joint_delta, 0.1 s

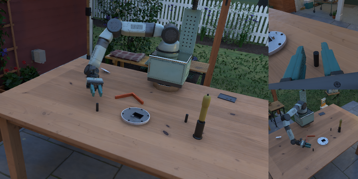R joints 73 85 36 81 52 53 24, 505 -280 88, 75 63 -21, 66 -74 14, 32. Camera 1514 310 696, -84 -31 -44, -38 92 8

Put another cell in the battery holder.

R497532484459507545563500
